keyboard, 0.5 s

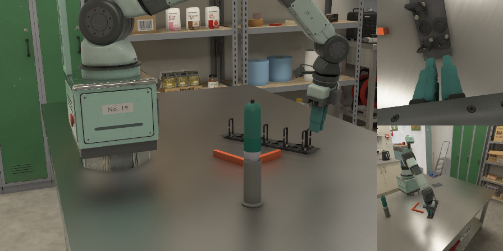R 340 373 1335, -11 99 13, 64 -2 76, 11. Camera 449, -1 26 97, 100 3 0

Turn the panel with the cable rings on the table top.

> a67 r25 w53 k3 l3 z63
